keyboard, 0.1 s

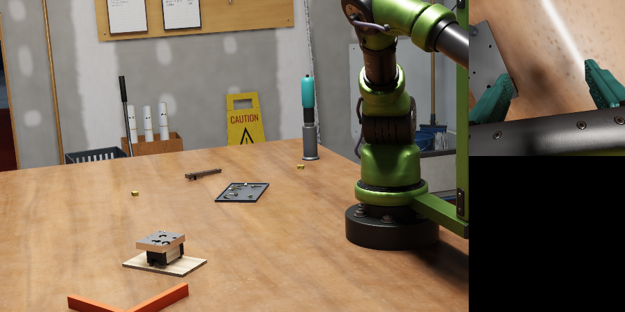R 354 371 801, -9 98 -20, -98 -5 18, 94. Camera 455, -1 22 98, 100 7 0

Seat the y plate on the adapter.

> d22 f1 q3 l1
